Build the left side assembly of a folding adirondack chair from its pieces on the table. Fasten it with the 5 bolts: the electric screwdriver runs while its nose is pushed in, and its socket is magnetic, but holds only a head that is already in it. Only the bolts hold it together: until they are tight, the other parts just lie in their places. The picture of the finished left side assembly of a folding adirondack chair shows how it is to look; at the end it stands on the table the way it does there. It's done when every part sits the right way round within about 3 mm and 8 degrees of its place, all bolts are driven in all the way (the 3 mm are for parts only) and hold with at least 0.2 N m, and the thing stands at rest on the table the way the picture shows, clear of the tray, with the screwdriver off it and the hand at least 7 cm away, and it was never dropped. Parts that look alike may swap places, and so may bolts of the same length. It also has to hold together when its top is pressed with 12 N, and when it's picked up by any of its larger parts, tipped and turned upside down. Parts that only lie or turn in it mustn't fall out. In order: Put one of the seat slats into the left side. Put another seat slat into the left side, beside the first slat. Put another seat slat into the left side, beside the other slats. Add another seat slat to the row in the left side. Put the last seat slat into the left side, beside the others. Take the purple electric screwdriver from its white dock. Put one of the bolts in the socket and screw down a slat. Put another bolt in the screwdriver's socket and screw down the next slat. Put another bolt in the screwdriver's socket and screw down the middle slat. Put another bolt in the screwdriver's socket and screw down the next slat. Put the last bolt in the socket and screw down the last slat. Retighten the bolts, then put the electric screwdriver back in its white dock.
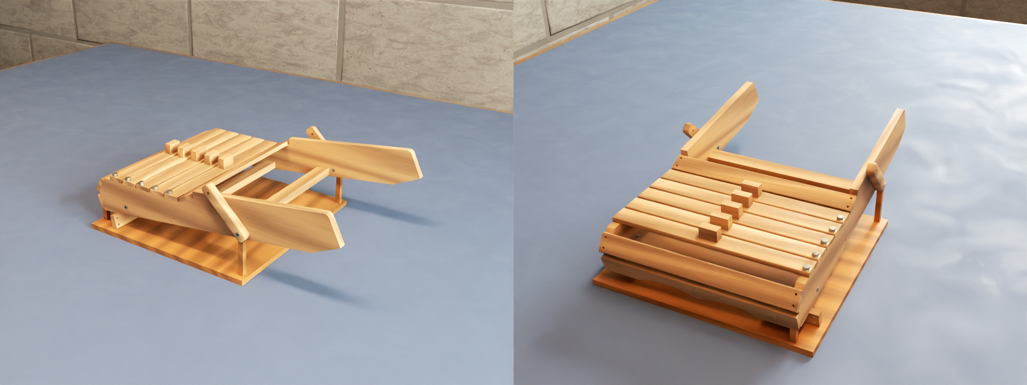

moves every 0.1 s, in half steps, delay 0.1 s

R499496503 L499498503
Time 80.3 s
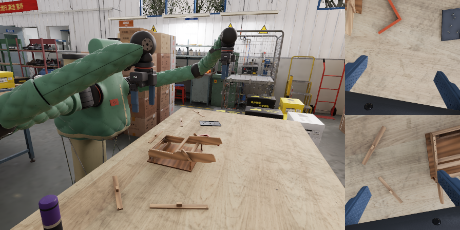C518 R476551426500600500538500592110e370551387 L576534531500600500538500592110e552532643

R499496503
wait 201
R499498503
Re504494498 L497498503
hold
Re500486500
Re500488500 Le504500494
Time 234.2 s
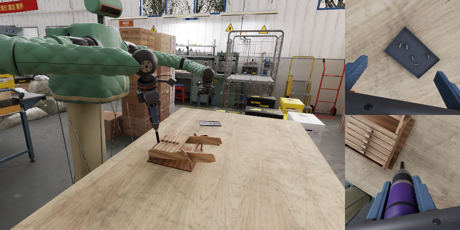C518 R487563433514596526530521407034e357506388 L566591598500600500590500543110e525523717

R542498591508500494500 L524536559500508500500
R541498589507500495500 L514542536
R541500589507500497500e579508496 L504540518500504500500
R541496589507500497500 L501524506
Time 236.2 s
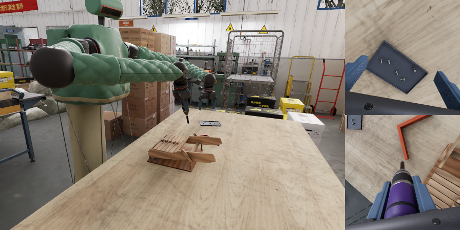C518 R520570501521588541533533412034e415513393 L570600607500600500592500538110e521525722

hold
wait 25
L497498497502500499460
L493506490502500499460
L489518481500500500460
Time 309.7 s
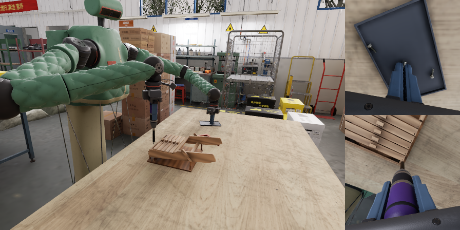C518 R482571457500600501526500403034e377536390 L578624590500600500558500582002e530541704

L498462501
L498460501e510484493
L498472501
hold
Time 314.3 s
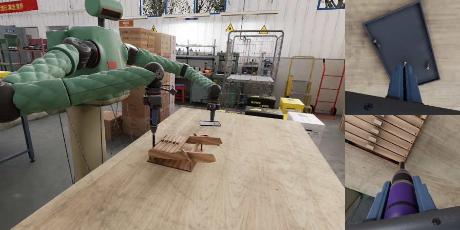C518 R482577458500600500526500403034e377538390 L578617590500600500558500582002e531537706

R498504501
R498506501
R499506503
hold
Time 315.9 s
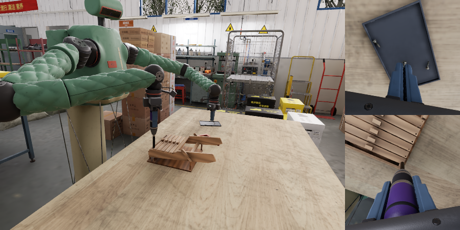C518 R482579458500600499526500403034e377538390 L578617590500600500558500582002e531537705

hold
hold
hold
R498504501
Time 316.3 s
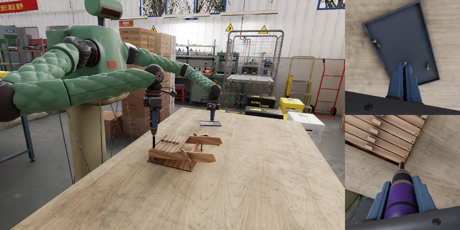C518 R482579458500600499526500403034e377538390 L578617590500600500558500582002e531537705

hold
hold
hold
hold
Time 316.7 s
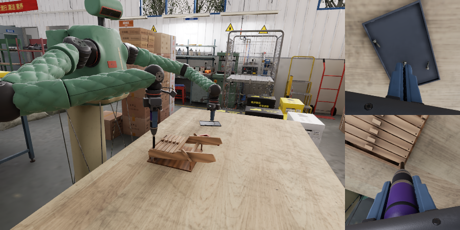C518 R482580458500600500526500403034e376538390 L578617590500600500558500582002e531537705

R498504501
hold
hold
hold
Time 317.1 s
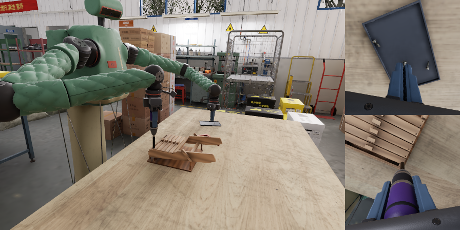C518 R482580458500600500526500403034e376538391 L578617590500600500558500582002e531537705

hold
R496504502
hold
hold
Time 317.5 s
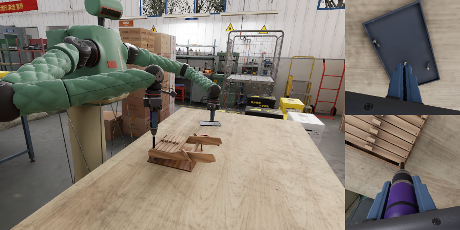C518 R482580458500600500526500403034e376538391 L578617590500600500558500582002e531537705

R498504501
hold
hold
hold
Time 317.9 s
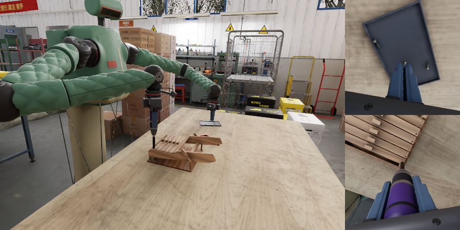C518 R482580458500600500526500403034e376538390 L578617590500600500558500582002e531537705

R499504503
hold
hold
hold
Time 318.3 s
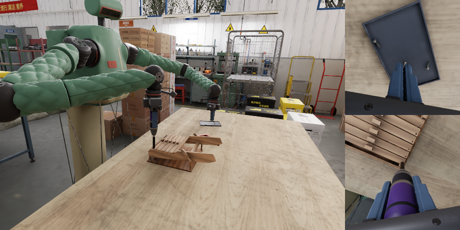C518 R482580458500600499526499403034e377538391 L578617590500600500558500582002e531537705

hold
hold
hold
hold
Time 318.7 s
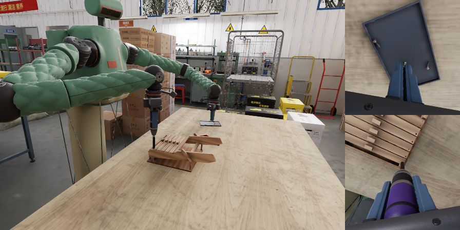C518 R482580458500600499526499403034e377538391 L578617590500600500558500582002e531537705

R498504501
hold
hold
hold
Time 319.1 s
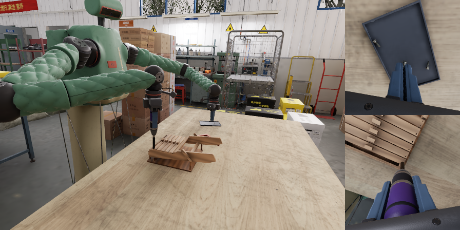C518 R482580458500600500526500403034e376538391 L578617590500600500558500582002e531537705

hold
hold
hold
hold
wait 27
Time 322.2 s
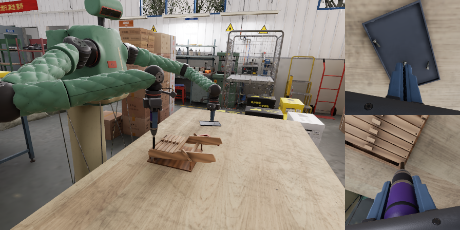C518 R482580458500600500526500403034e376538391 L578617590500600500558500582002e531537705

hold
hold
hold
hold
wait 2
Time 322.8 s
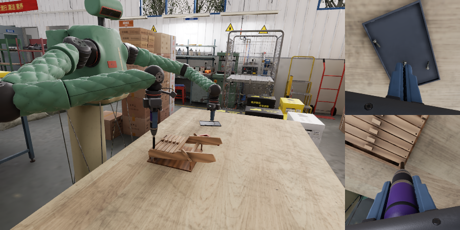C518 R482580458500600500526500403034e376538391 L578617590500600500558500582002e531537705

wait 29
R497500499 L493486494498498501500
R496494495 L489472485496492502500
R491494489507500495500 L477466467493482505500
R487498480514500492500 L462468444489472509500
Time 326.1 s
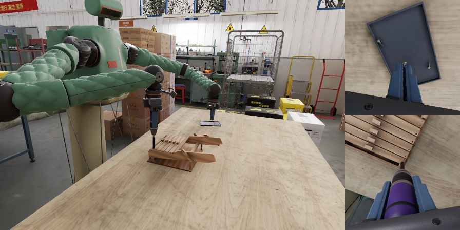C518 R482579457500600501526501404034e374537390 L577613588500600498555502584002e531536705

R483500472521500488500 L451474428482462514500
R482502469525500487500 L448476422479454516500
R482504469525500487500 L448484422478448520500
R483506471525500487500 L448488422478444525500
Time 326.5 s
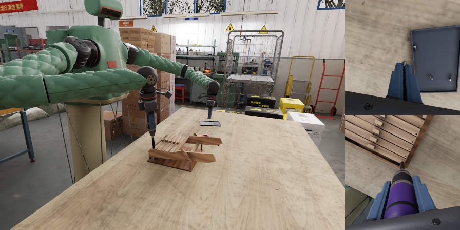C518 R480580453509598517527514405034e361531390 L568609576493599487533514593002e532540702

R484506474521500488500 L450490426478442529500e503534477
R486506478519500489500 L450490426478442534500
R488502483517500490500 L449490424479442538500
R491496489512500493500 L445492426483442540500
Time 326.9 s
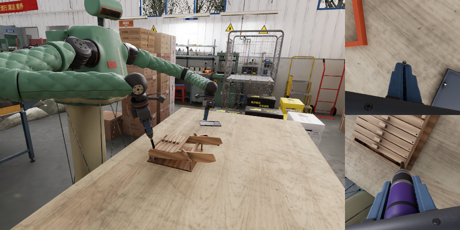C518 R477582447520591538530531410034e344522391 L557607557481592465482531593002e532548697

R495490493507500497500 L443492425484444542500
R497486499 L443494427484448544500e496544471
R501474506 L442494423487452545500
R505460511 L443494420488456547500
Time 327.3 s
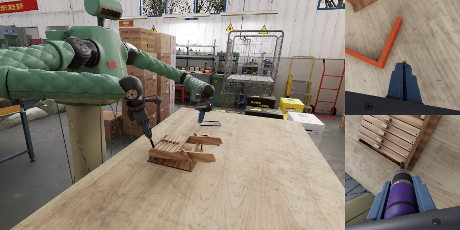C518 R476581446521588542530534411034e342520391 L547606543473582449444530577002e531555694

R519452529 L444492422489460544500
R537452549 L445492426492466541500
R552462569 L451492434495474533500e502536455
R562474575e601566497 L458494444496482526500
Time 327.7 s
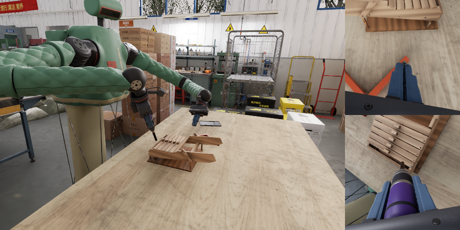C518 R481572453521588541530534411034e352526390 L534604525465567434416509554002e530566684

R565482583 L468492457497488517500
R564484585 L476494471497492512500
R562486586 L487496486
R562486586e618554514
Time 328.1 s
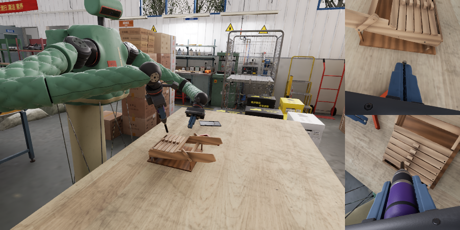C518 R493570467521588542530534411034e368536390 L529604517463562430412500547002e530568680

R561486583
R561486583
R561486583
R558492577
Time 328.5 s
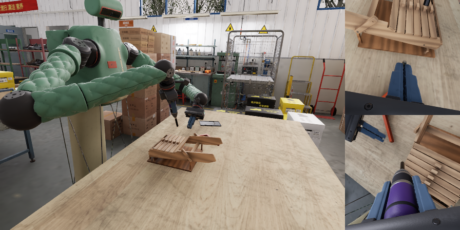C518 R506568484521588541530534411034e392546394 L528604516463561430412500547002e530569680

R549498570
R541504558
R528510542
R514514527
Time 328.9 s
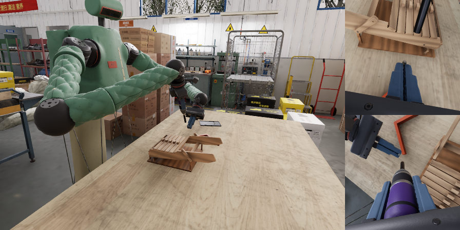C518 R518568499521589541530534411034e412553401 L528604516463561430412500547002e530569680

R505508511
R500502504
hold
hold
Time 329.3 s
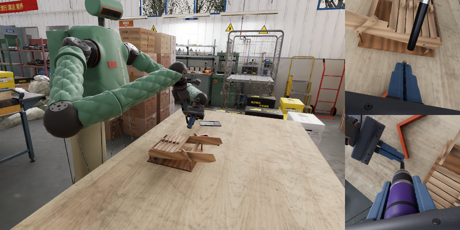C518 R519571501521588542530534411034e413554402 L528604516463561430412500547002e530569680

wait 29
R499496503
R504504505
R509512509499500498500
R507514510
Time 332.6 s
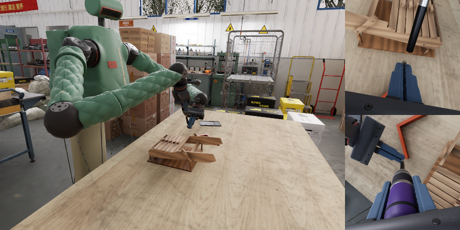C518 R520572502521588542530534411034e413554402 L528604516463561430412500547002e530569680

R502510510
R500504504 L496496502
hold
hold
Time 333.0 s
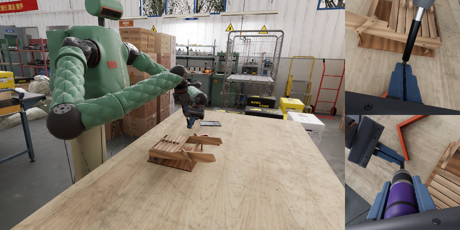C518 R521574503522588541531534411034e414556403 L528604516463561430412500547002e530569680

hold
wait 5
R499498503
R497500503
R497500503
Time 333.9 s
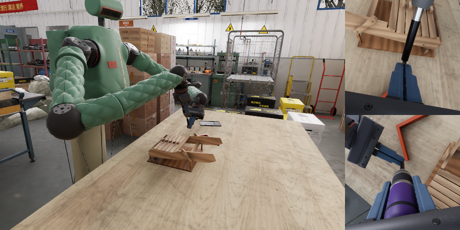C518 R521575503522588541531534411034e414556403 L528604516463561430412500547002e530569680

R497498503
R499498503502514505500
R499496503510538517500
R499496503514558527500
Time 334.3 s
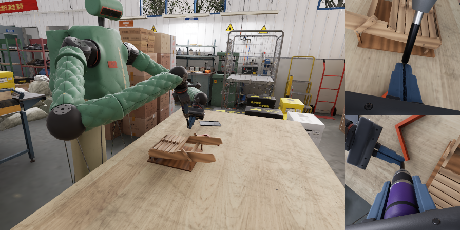C518 R521575503522588541524536410034e414557403 L528604516463561430412500547002e530569680

R499498503516568532500
R499498503516568532500
R499498503516570532500
R499496503516570532500
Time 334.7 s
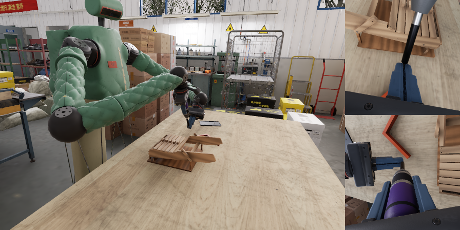C518 R521575504522589541465546418034e415560405 L528604516463561430412500547001e530569680

R499496503516570532500
R499498503516570532500
R499498503516570532500
R499498503518570531500
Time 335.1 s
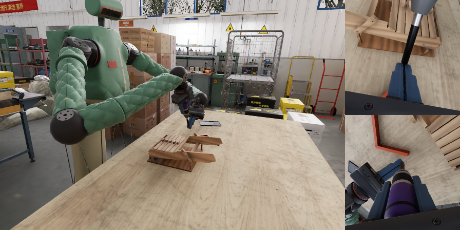C518 R521576504522589541426542448034e415562406 L528604516463561430412500547001e530569680

R499498503518570531500
R499498503512548523500
hold
hold
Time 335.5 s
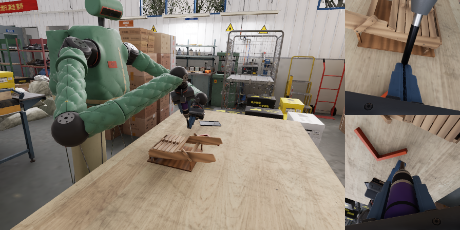C518 R521576504521589541406530486034e415564407 L528604516463561430412500547002e530569680

hold
Re506524515
hold
hold
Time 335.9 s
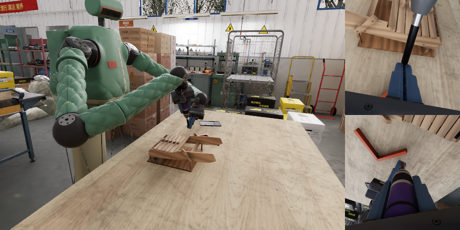C518 R521576504522589541406530486034e415567409 L528604516463562430412500547002e530569680

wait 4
L498496501500498500514
L498496501500498500510
hold
L498498501
